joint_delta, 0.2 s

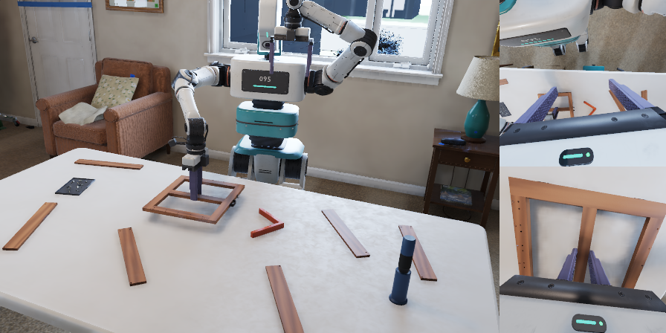R joints 96 11 -125 48 -62 69 126, 613 -154 52, 1 0 -100, -100 9 -1, 28. L joints 134 31 -75 100 -42 115 -95, 281 118 462, 0 -1 -100, 0 100 -1, 128. Torso joints 323. Base. Camera 2025 334 767, -91 -19 -37, -21 98 3

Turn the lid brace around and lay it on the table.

R505508507525489497437486 L500500500501500500500500 B500500500
